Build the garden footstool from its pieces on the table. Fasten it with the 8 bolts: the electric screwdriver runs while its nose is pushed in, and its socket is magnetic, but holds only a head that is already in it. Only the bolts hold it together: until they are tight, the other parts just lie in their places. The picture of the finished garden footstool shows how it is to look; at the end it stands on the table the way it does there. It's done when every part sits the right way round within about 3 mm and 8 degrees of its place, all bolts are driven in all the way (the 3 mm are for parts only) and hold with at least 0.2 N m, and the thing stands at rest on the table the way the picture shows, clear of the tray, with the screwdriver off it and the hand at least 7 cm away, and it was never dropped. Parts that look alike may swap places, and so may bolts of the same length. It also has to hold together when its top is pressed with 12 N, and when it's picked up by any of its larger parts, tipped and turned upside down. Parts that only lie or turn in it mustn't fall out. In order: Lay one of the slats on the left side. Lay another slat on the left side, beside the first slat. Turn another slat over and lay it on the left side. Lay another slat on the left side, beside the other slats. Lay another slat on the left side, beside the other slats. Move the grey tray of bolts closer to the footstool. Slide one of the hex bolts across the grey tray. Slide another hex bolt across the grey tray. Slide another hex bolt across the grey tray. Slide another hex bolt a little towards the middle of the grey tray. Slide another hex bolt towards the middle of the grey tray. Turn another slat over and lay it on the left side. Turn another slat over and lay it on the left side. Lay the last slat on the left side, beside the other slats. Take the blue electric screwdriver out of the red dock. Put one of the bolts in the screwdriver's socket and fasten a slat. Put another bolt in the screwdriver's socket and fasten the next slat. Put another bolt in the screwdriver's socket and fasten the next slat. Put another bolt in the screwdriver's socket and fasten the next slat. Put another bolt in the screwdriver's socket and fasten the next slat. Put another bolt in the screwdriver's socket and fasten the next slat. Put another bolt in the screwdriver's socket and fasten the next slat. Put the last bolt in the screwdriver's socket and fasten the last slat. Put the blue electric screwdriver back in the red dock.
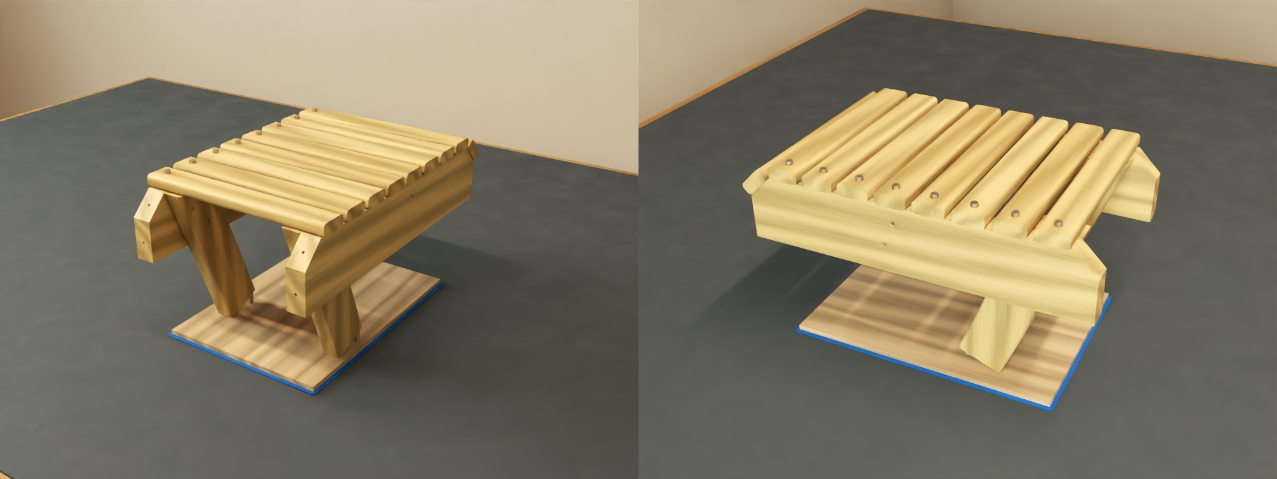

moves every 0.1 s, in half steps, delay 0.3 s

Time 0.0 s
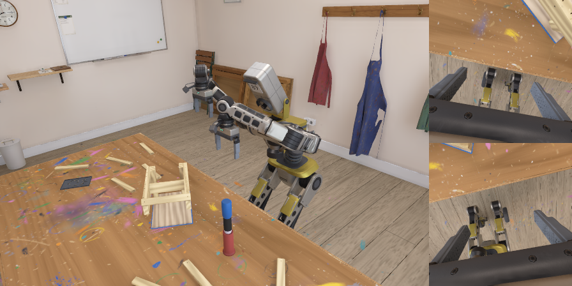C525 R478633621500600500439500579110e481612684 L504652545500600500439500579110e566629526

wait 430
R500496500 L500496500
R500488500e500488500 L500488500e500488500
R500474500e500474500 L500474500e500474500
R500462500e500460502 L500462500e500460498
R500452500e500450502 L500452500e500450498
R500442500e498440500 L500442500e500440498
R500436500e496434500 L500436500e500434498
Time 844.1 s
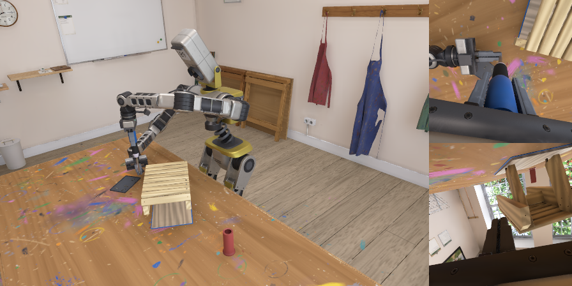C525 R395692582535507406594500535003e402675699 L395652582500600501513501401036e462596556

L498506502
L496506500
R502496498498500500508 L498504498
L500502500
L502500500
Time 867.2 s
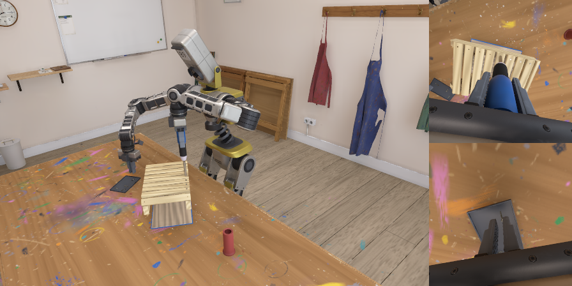C525 R377706610500600500592500460010e378638681 L458637540500600499513499401036e524604521

R500508500
R500518498
R502526498500498500500
R502532498 L500510500
R500534498
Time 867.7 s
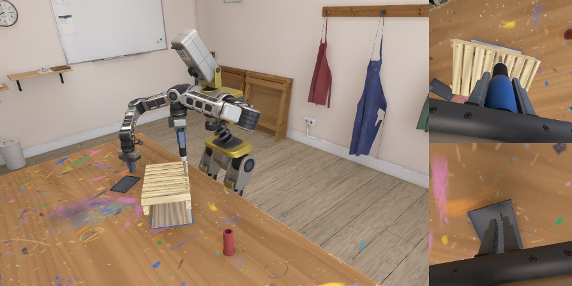C525 R377707610500600500592500460010e378638681 L458637540500600499513499401036e524604521

R498532498
R498526500
R500518500
R500510498
R502506500
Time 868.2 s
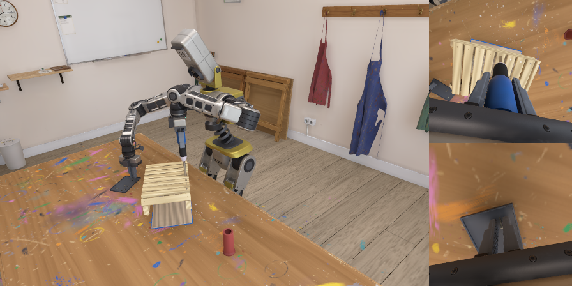C525 R377715609500600500592500461010e379642679 L458637540500600499513499401036e524604521

R500504500500500500497
L500510498
R500504500
R500504500500500500497
hold
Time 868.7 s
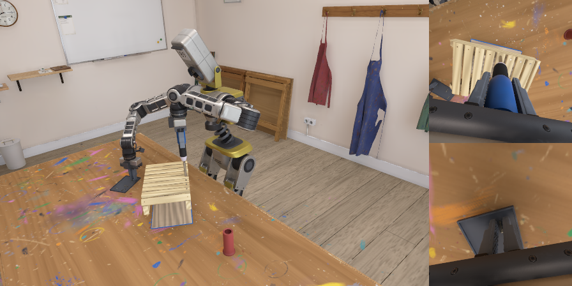C525 R377717609500600500592500461009e379643679 L458637540500600499513499401036e524604521

hold
hold
L500508500
R500504502502500500508
hold
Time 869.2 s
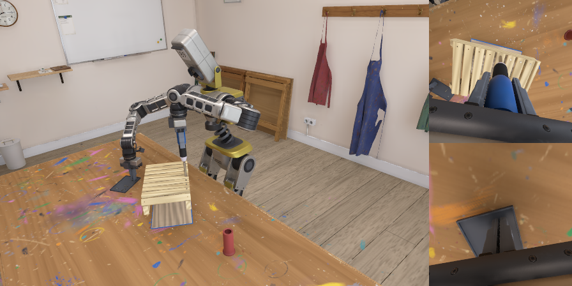C525 R377717609500600500592500461002e379643679 L458638540500600500514500401036e524604521

hold
hold
hold
hold
hold
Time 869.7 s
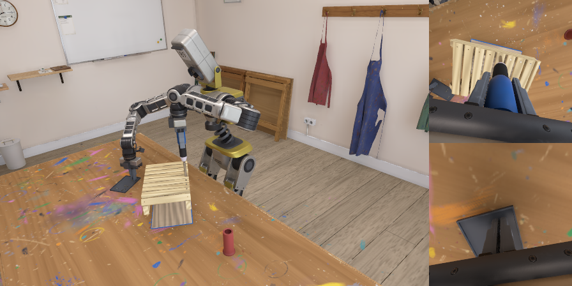C525 R377717609500600500592500461002e379643679 L458638540500600499513500401036e524604521

hold
hold
hold
hold
hold
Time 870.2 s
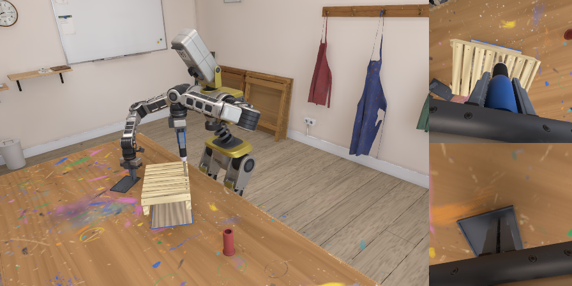C525 R377717609500600500592500461002e379643679 L458638540500600499513499401036e524604521

hold
hold
hold
hold
hold
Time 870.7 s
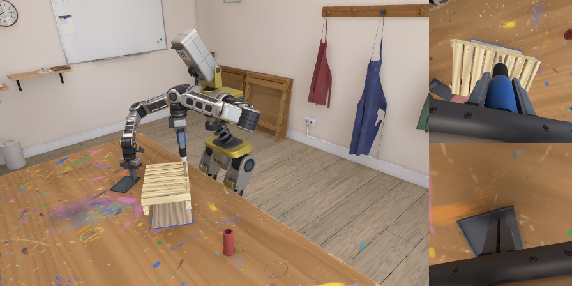C525 R377717609500600500592500461002e379643679 L458638540500600499513499401036e524604521

hold
hold
hold
hold
hold
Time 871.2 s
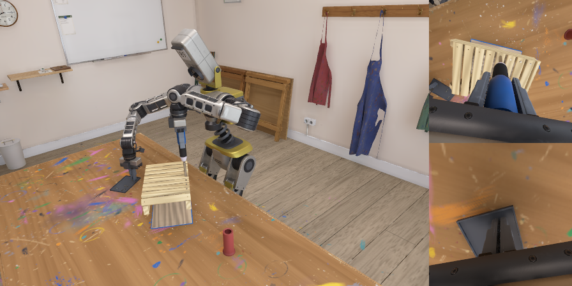C525 R377717609500600500592500461002e379643679 L458638540500600499513499401036e524604521

hold
hold
hold
hold
hold
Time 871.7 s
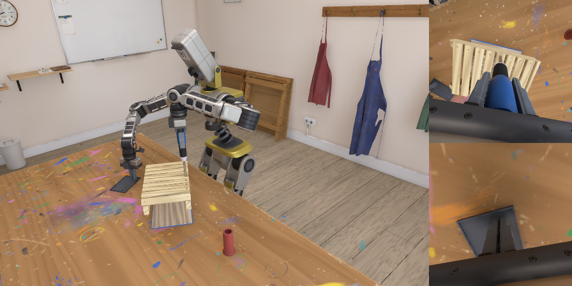C525 R377717609500600500592500461002e379643679 L458638540500600499513499401036e524604521

hold
hold
hold
hold
hold
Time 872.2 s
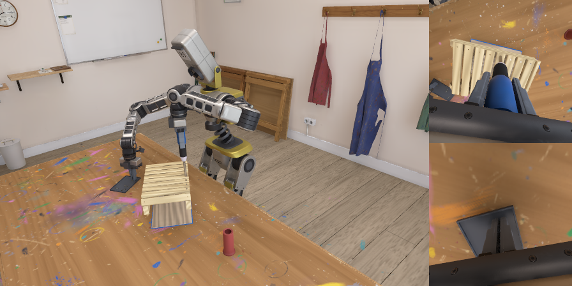C525 R377717609500600500592500461002e379643679 L458638540500600499513499401036e524604521

hold
hold
hold
hold
hold
